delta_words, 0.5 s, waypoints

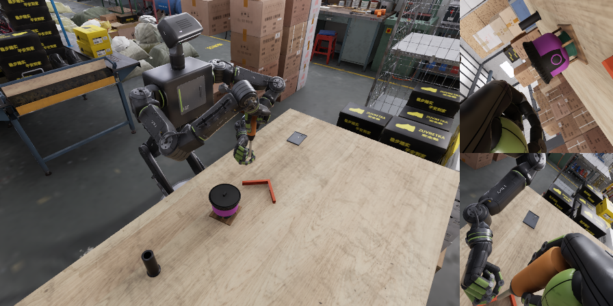R 84 549 818, -6 100 5, 63 0 77, 27, tips 15 27 124, 24 70 125, 7 66 124, -10 43 56, -22 42 51. L 90 744 827, 61 15 -78, 79 2 62, 0, tips 18 -41 106, 19 -50 107, 7 -45 62, -10 -43 56, -22 -42 51. Base. Camera 884, -1 64 77, 100 1 0

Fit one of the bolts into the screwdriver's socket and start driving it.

R right 8 down 2 away 12 ccw 3 close 15t502520494i498489497m500493498r500500500l501499501 L up 1 tipaway 0t502488492i503511492m500500500r500500500l501501500 B500500500
